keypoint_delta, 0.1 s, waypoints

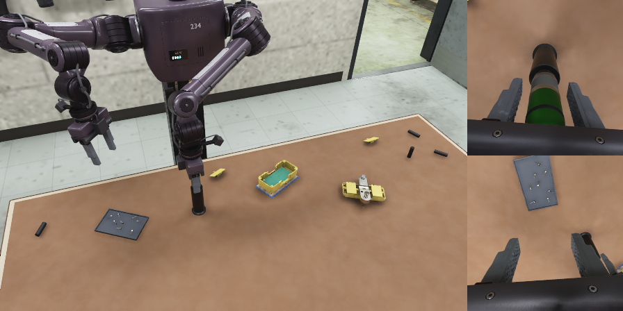R -371 683 811, 16 99 -6, 38 0 92, 60. L -131 841 851, 0 100 0, 30 0 -95, 52. Base. Camera 1736, -1 65 76, 100 1 0

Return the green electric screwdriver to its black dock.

R501500500 L501490500498500500499499500 B500499500
